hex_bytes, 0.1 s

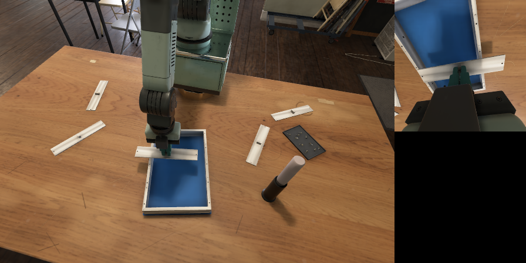R -81 556 352, 0 100 0, -100 0 4, 7. Camera 651, 3 79 62, 100 -4 0

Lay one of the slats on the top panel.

8357748317FD7ED7C7FF9
